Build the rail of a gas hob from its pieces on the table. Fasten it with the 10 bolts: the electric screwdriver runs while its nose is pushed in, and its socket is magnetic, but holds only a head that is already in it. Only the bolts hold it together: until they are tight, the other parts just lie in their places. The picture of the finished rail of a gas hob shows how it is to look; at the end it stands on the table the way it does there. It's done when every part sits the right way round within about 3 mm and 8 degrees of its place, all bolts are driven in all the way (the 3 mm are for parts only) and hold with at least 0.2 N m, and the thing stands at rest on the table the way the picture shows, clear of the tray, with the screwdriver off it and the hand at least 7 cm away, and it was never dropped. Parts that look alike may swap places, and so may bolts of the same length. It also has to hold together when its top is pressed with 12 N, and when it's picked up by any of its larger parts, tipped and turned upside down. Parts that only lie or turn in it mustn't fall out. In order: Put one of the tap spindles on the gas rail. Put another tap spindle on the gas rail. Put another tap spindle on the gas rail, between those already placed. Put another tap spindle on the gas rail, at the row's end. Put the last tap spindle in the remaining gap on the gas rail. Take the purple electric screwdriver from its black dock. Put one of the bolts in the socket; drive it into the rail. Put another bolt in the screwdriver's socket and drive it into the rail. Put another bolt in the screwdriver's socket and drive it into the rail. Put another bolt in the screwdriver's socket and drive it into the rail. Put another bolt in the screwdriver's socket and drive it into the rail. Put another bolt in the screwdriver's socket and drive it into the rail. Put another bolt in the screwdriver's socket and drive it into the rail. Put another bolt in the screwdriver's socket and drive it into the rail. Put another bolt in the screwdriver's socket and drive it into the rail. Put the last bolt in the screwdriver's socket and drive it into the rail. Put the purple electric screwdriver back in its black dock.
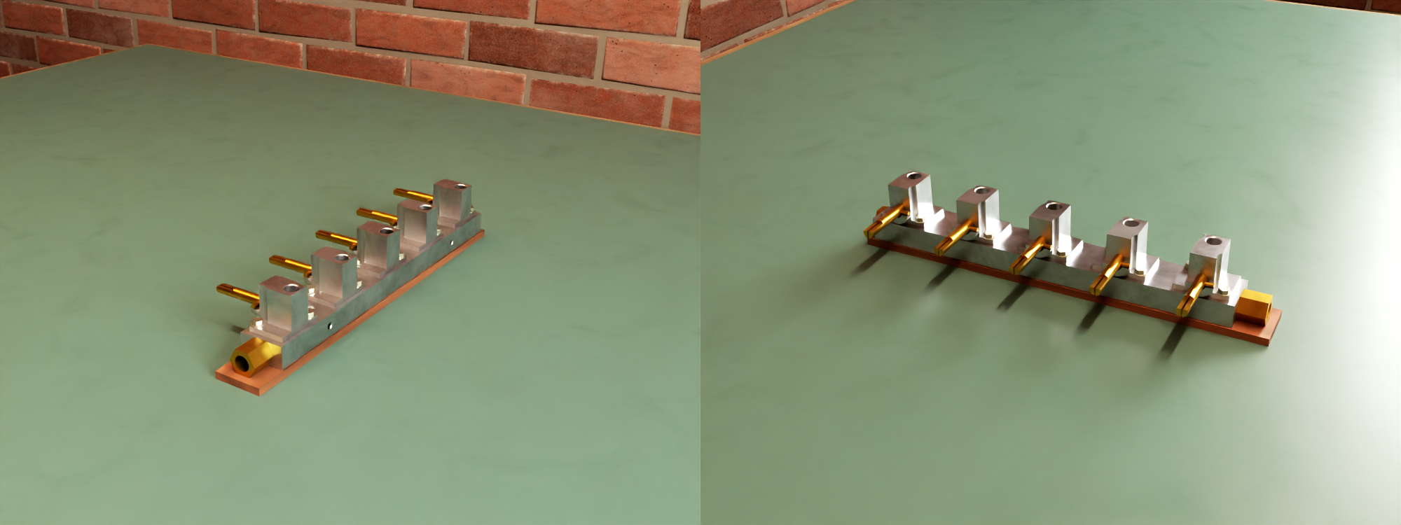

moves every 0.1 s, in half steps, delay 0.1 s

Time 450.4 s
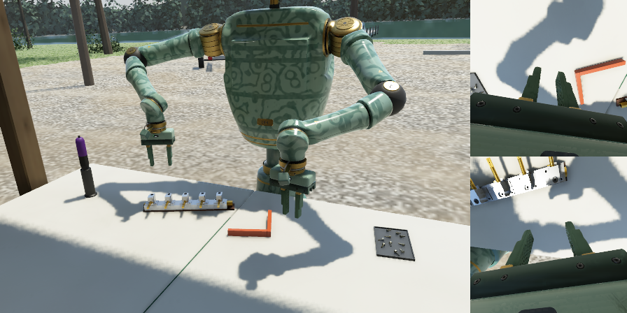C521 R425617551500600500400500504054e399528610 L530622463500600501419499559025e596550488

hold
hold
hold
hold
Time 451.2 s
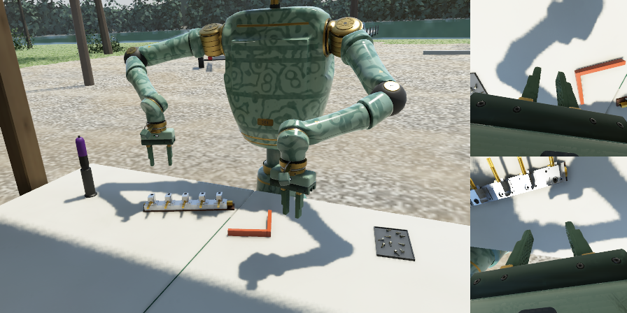C521 R424617551500600500400500504054e399528610 L530622463500600501419499559025e596550488

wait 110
R498498501 L502498499500500500489
R482490504500506500500 L510482499497494499500
R461478509500514500500 L525462498493486498500
R437464514500522500500 L555458494489478497500
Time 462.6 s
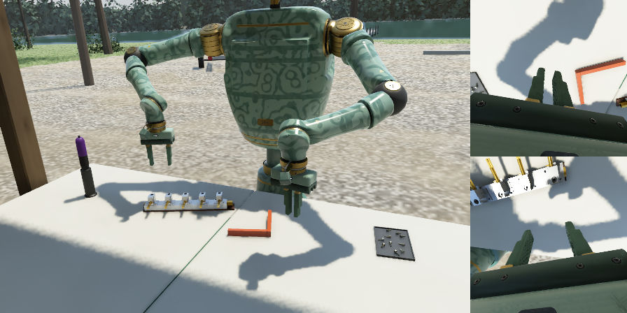C521 R423616551500600500400500505054e399528611 L530620463500600501418500557015e597549487

R422454517500528500500 L585464489485472499500
R413450518500532500500 L603480485483468499500
R410452519500532500500 L609496485482468497500
R405452519500532500500 L607512486485468499500
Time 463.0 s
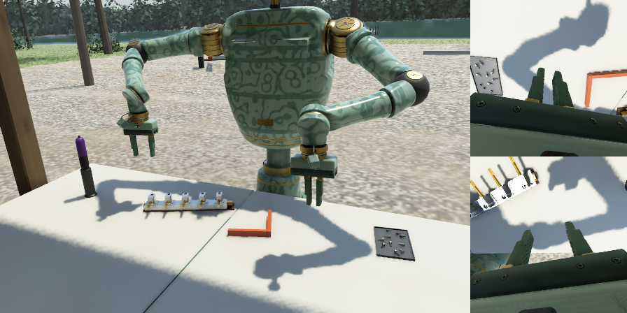C521 R407607555500600500403500525054e399522620 L547613461502599490408506539014e613544489

R407454518501532502500 L603522487484468501500
R407454518501534502500 L603532487482470502500
R407454518501532502500 L601540488482470502500
R403456519500532500500 L596548490482470504500
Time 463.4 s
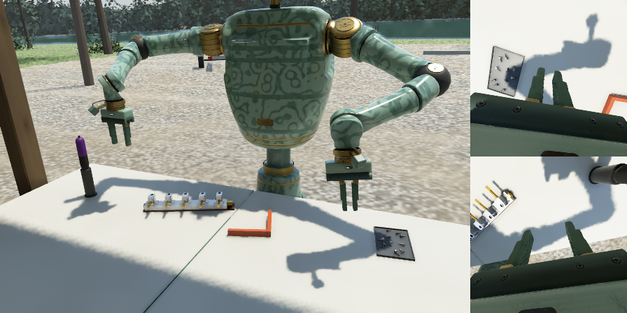C521 R386597559500600500412500548054e400518626 L570617457506597478402509515014e630541497

R401458520500532500500 L592554491482470504500
R401460520501532502500 L587562490480470504500
R403464519501532502500 L583568489481470506500
R411476519501530502500 L566566491481474506500
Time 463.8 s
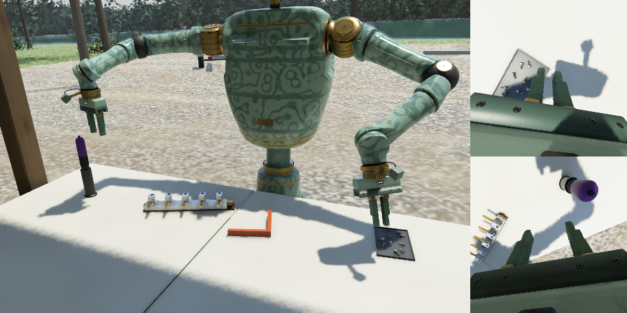C521 R365588563500600500427500568054e400517625 L590629455509594467401507491014e638541505

R425490514501524502500 L549562494483478506500
R447508511501518502500 L527552498489484506500
R470522506501514502500 L510538499493490504500
R486522502 L503524501
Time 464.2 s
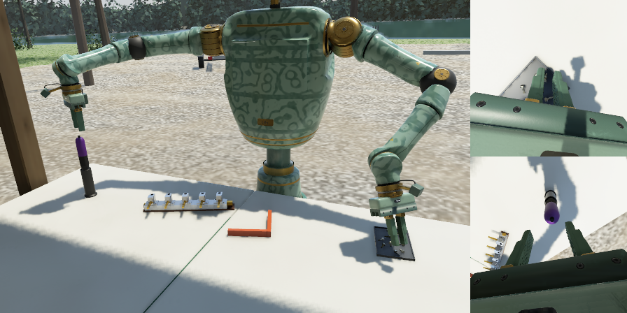C521 R349585567501600500441501581054e399518618 L601643453511590458403500474014e639545508

R496512501 L501512502
R500504500
L500502500
hold
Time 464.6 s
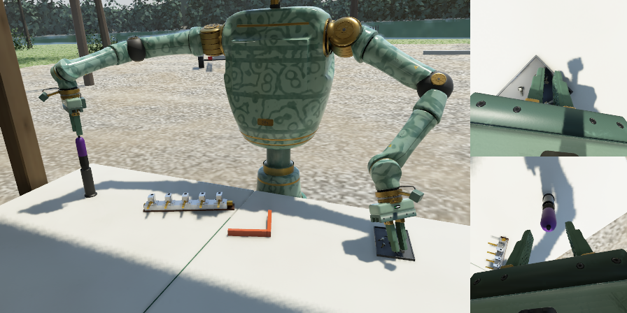C521 R347588567500600500443500582054e398519617 L601646453511590457404499472014e638548509

hold
R501500502
hold
hold
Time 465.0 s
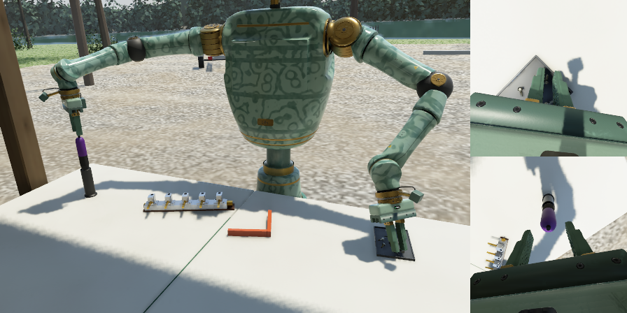C521 R347588567500600500443500582054e398519617 L601646453512590457404499472014e638548508

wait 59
L500498500500500500494
R502510499e499496498 L500500500499498498500
R503528501 L502504499499494498500e492502494
R503542501 L500510500
R501552502 L500510500
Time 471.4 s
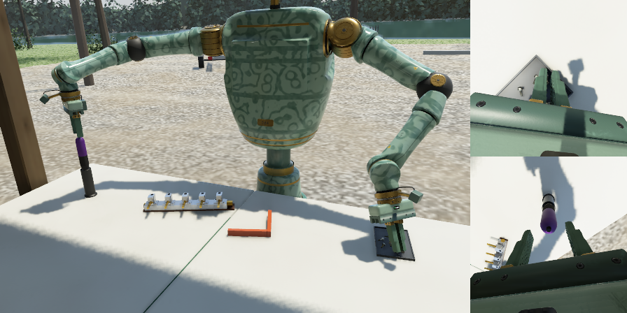C521 R348591567500600500443500582054e398519616 L601647453513589457404500470007e637548508

R501554502 L499510503
R501552502 L500506500
R501546502 L500506500
R500538500 L500504500
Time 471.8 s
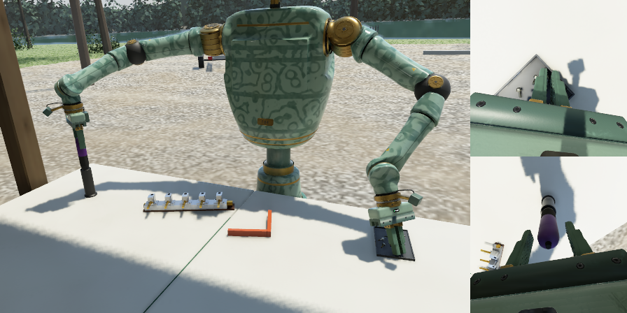C521 R348603567500600500443500582054e398523613 L601649453513589457405500470007e636549508

R500528500
R500518500
R501510502
R500506500
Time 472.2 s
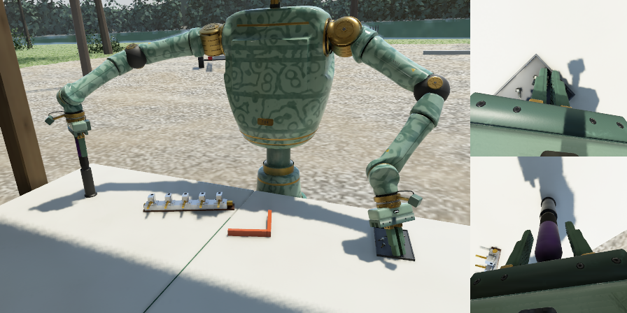C521 R348609567500600500443500582054e399526610 L601649453513589457405500470007e635550508

R500502500
hold
R501498502500500500460
R500498500500500500460
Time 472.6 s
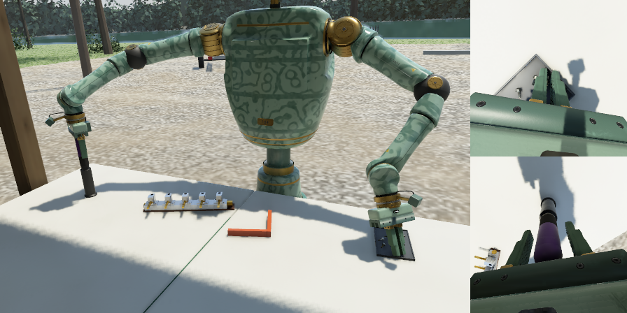C521 R348610567500600500443500582054e399526610 L601649453513589457405500470007e635550508

R500500500500500500460
R501500502501500502467
hold
hold
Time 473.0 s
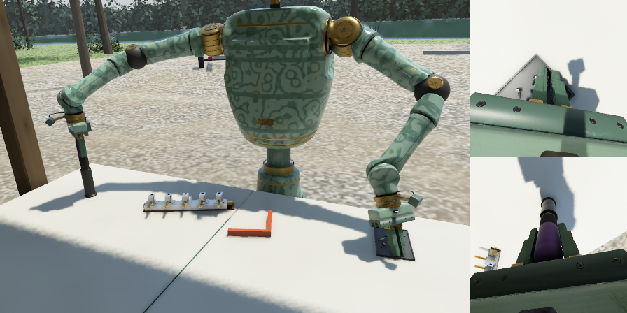C521 R348610567500600500443500582032e399526610 L601649453513589457405500470007e635550508

hold
hold
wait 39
R498492501 L501500502500500500492
R498476501
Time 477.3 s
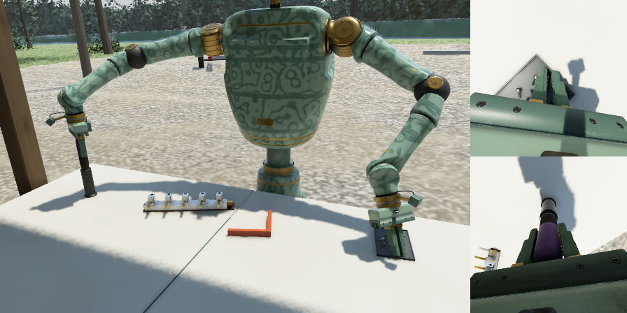C521 R348610567499600500443500582032e399526610 L601649453513589457405500470006e635550508

R501454502
R502436499 L502500499
R502430499
R501428497
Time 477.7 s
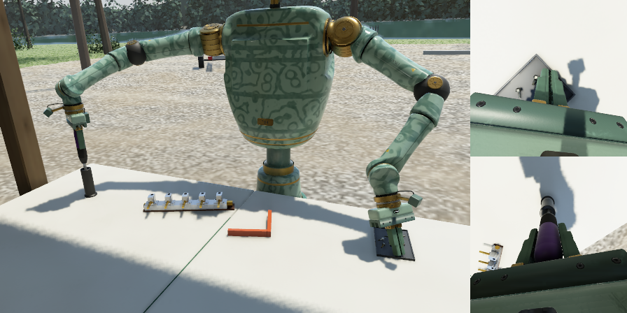C521 R348600568499600500443499582032e398523614 L601650453513589457405500470002e635550508

R499428498 L500494500
R501428497 L501480502
R510432492497498499500 L482464508503496508500
R529440484499492498500 L447452518509492520500
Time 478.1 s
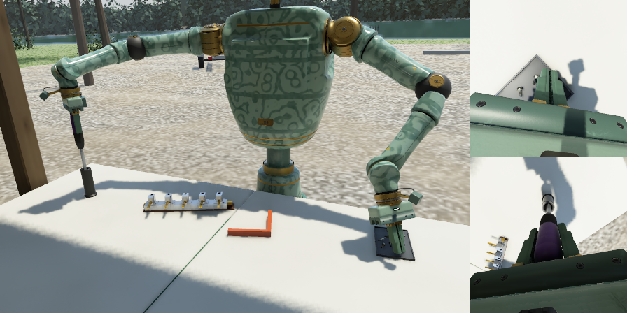C521 R348587567499600500443499582032e399518618 L601648453513589457405500470002e636549508

R553454474500482500500 L418454525515490527500
R579474464500474500500 L400466529518488528500
R596488458499470498500 L392478529518488528500
R601492454499468498500 L390482530518488528500e472514480
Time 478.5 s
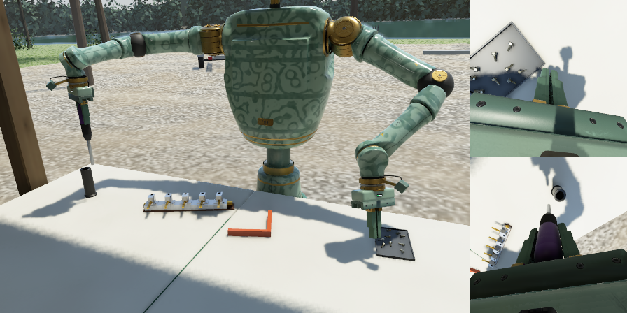C521 R361578561499600500432499573032e399516622 L583638459499595468409485461002e637546507

R601494454499466498500 L392486531518488528500
R601494454499466498500 L391488534520486527500
R600496452499468498500e497496478 L391490534519486525500
R600498452499468498500 L394490531520486523500
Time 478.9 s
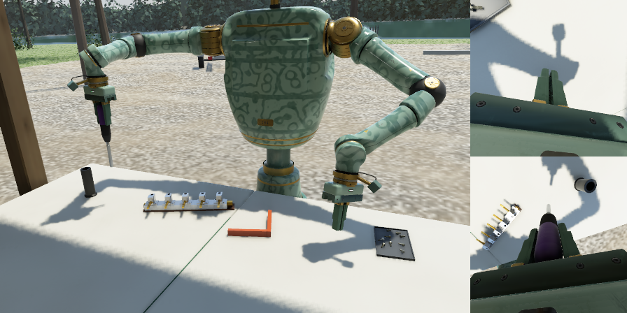C521 R382577551499600500416499554032e399516622 L559635466482596480418474449002e630550503

R600498452499466498500 L392490531521486525500
R600498452501468497500 L390492532523486524500
R600498452499468498500e494500445 L390490532522486522500e446532484
R600498452500468500500 L393492533522486522500
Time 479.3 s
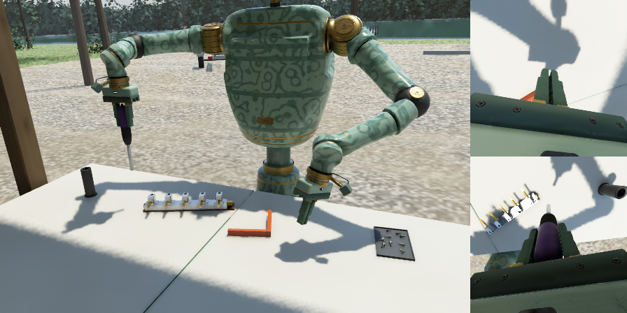C521 R403577540500600500405500533032e398516614 L535633472467594493429470436002e619556500

R599496455500468500500 L394492535524486522500
R597496455499468498500 L393490533525486519500
R592498459499470498500 L394492535525488519500
R580498463499474498500 L395492533525488519500
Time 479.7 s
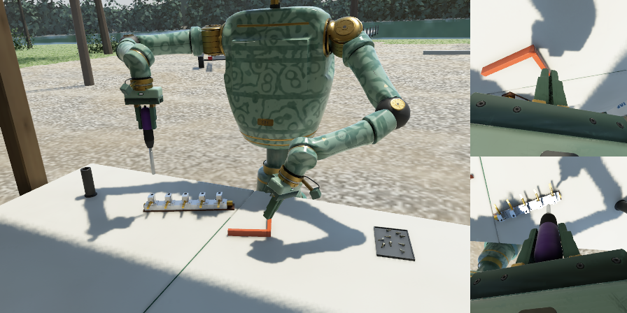C521 R422577531500600500401500512032e398517600 L515632479455589504439473425002e605563498

R564496470499480498500 L395492533525488519500
R547496478500484500500 L393492533527490518500
R534496487498488501500 L393492533527490518500
R521498493 L395492533527490517500
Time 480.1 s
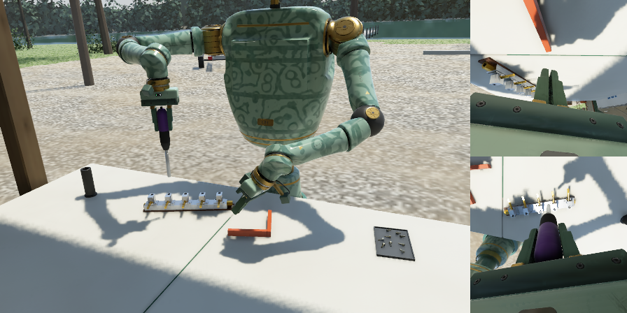C521 R437577524500600500400500494032e400517587 L488631487441579519450483415002e588568500

R509498497499498498500 L403492530526492515500
L414492526523494513500
R503496501 L433494520518494511500
R503496501 L451496516513496508500
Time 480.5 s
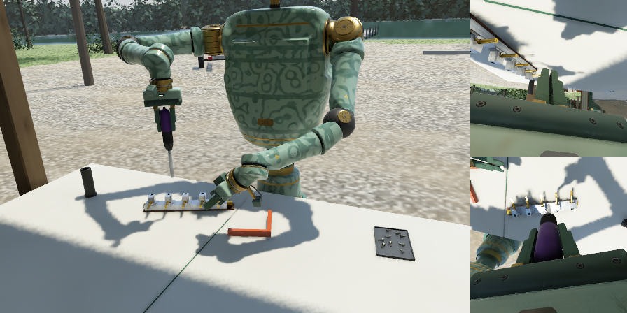C521 R439577523501600499400501493032e401517585 L468629493432567530456495410002e570571505

L468496511508498506500
L481498506505498503500
L491500503503500501500
L496498501
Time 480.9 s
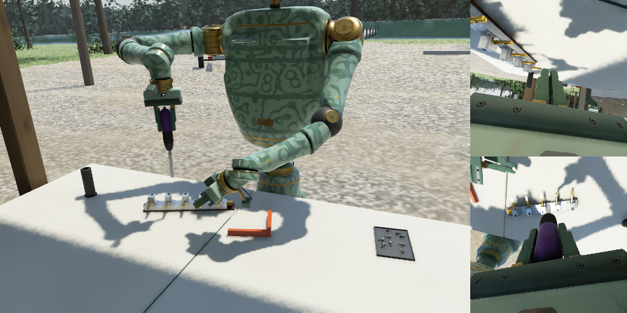C521 R439577523501600499400501493032e401517585 L461629495429563533458500409002e561570508

L500498500
hold
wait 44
R503496497
R515490480
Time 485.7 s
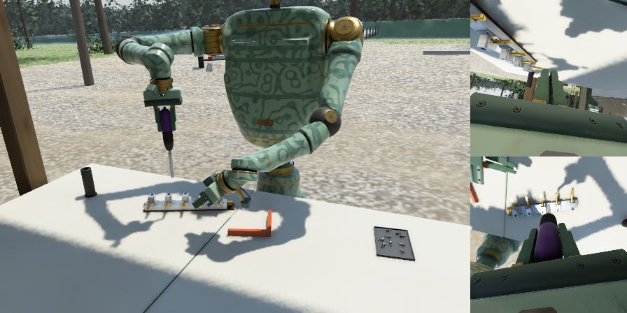C521 R439577523501600499400501493032e401517585 L461629495429563533457500410002e560570508

R529484461
R543478439497500499500
R553476424
R557482418497500499500
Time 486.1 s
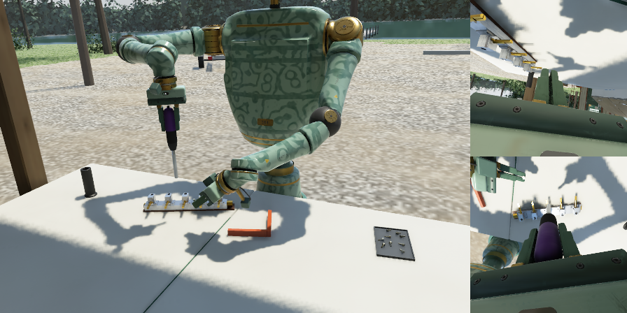C521 R445574515501600499400501493032e404516576 L461629495429563533457500410002e560570508

R557494422497500497500
R545514439
R530530458
R516532480
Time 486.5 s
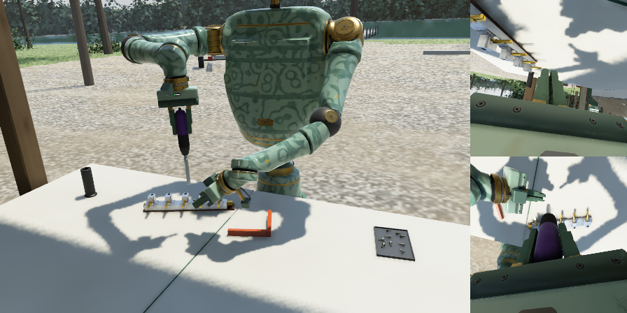C521 R456574499503600498400503493032e414516560 L461629495429563533457500410002e560570508

R506524494
R500514500
R501508502
hold
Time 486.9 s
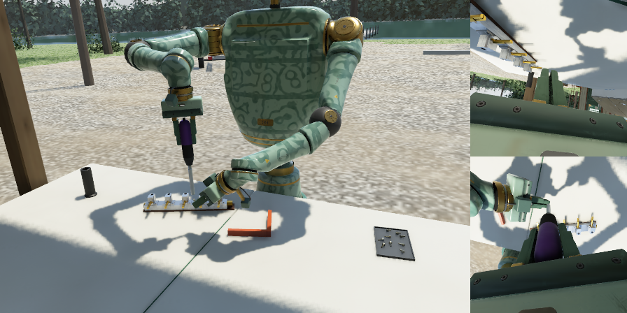C521 R458579496503600498400503493032e416520557 L461629495429563533457500410002e560570508

hold
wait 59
R501498502
R502504506
R503510508
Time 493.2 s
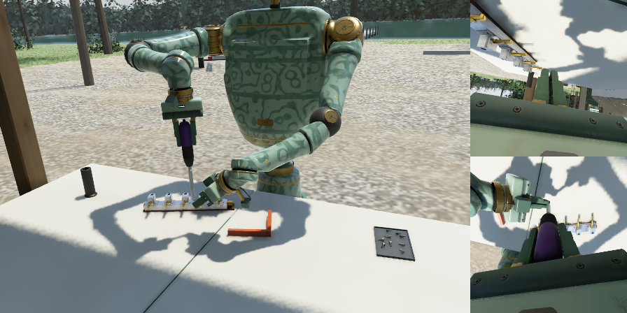C521 R458580496503600498400503493032e416520557 L461629495429563533457500410002e560570508

R502510506
R501508502
R502506499
R502504499
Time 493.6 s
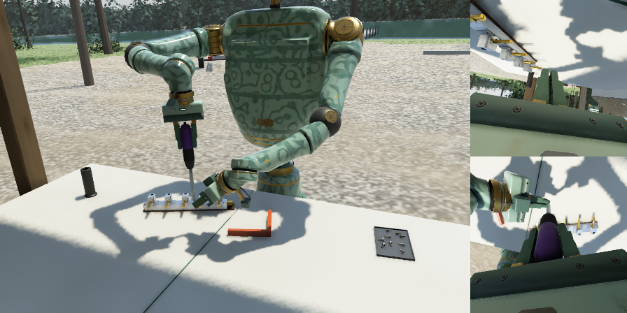C521 R458583497503600498400503493032e416522557 L461629495429563533457500410002e560570508

R501502502
R501502502
hold
R500500500500504500500
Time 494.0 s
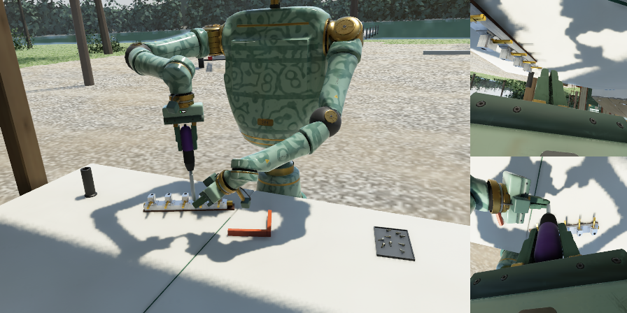C521 R458584497503600498400503493032e416523557 L461629495430563533457500410002e560570508

R500500500500514500500
R500500500500524500500
R502500499500528500500
R503500501500528500500
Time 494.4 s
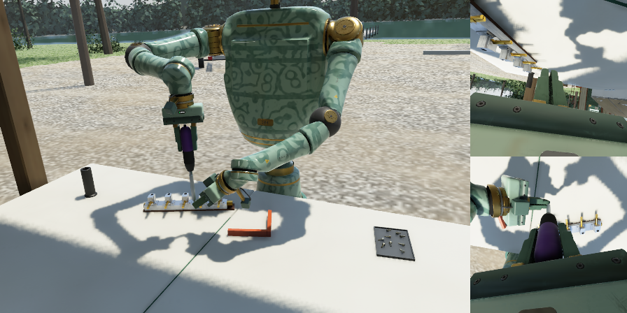C521 R458584497503600498400503500032e416522557 L461629495430563533457500410002e560570508

R503498501500528500500
R503498501499528498500
R501500502499526498500
R501500502499526498500
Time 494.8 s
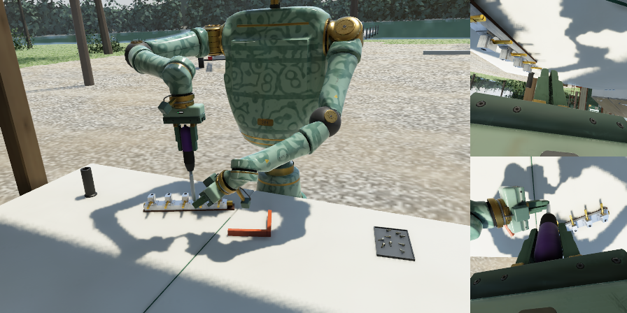C521 R458584497503600498403503524032e416521557 L461629495430563533457500410002e560570508

R502500499500528500500
R502498499500528500500
R502500499499526498500
R502500499497528499500
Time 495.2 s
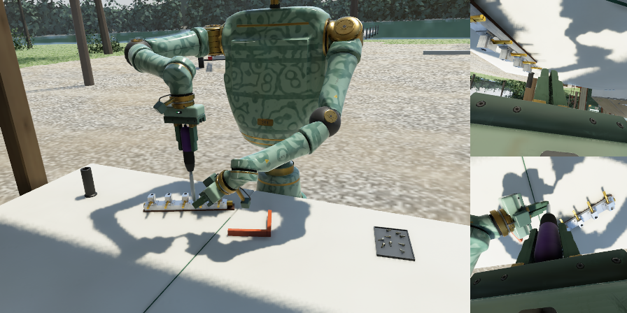C521 R458584497502600498410503543032e416519556 L461629495430563533457500410002e560570508

R503500501498528501500 L501496502
R502496499499526498500
R500496500499526498500
R499498498499528498500
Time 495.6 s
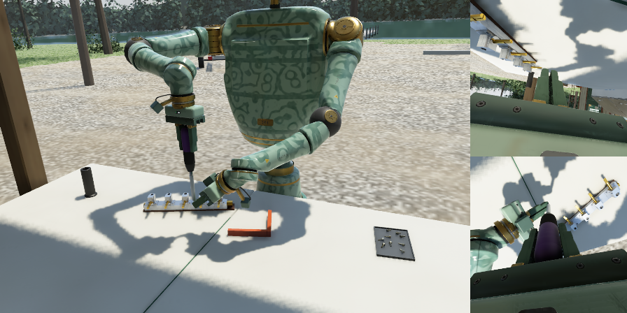C521 R459585497502600498421503561032e416518556 L461629495429563533457499410002e560570508

R502498499498528501500
R502496499498524501500
R502498499
hold
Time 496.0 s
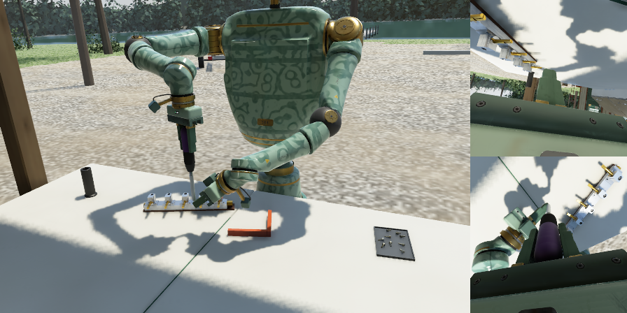C521 R459585497502600497434503575032e417517556 L461629495429563533458499409000e561570508

R500498500497500499500
hold
hold
hold
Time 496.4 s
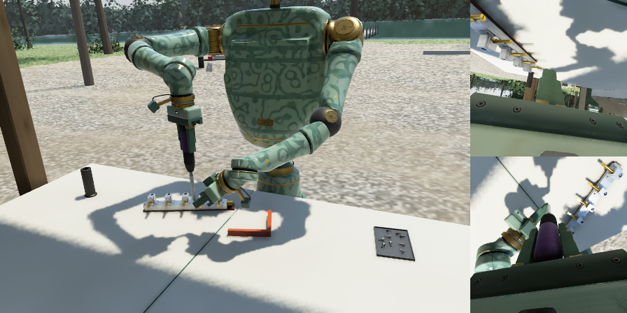C521 R459585497502600498435503576032e417517556 L461629495429563533458500409000e561570508

hold
hold
hold
hold
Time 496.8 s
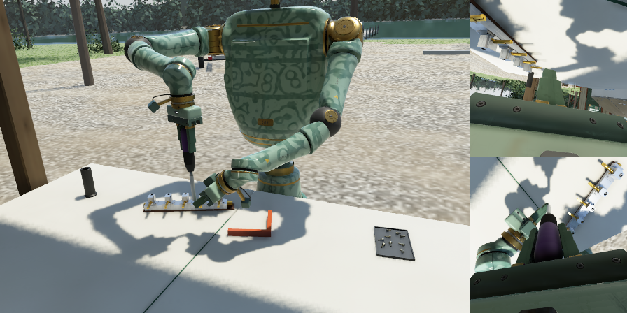C521 R459585497502600497435504576032e417517556 L461629495429563533458500409000e561570508

hold
hold
hold
hold
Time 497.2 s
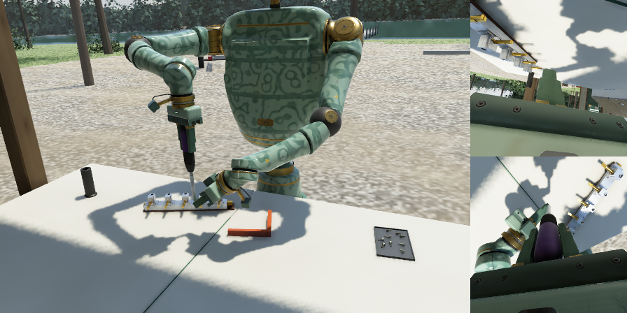C521 R459585497502600497435504576032e416517556 L461629495430563533457500410000e561570508

hold
hold
hold
hold
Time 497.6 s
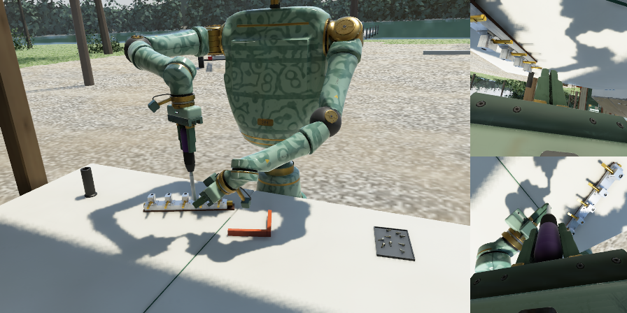C521 R459585497502600497435504576032e416517556 L461629495430563533457500410002e561570508

hold
hold
hold
hold
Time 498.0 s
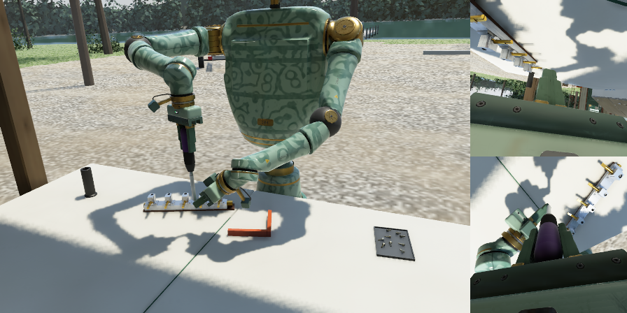C521 R459585497502600497435503576032e417517556 L461629495430563533457500410000e560570508

hold
hold
hold
hold
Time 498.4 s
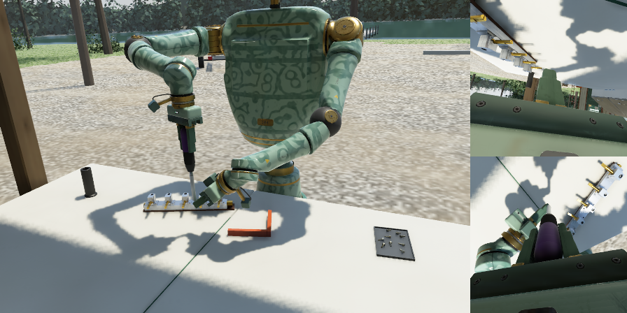C521 R459585497502600497435504576032e417517556 L461629495430563533457500410000e561570508

hold
hold
hold
hold
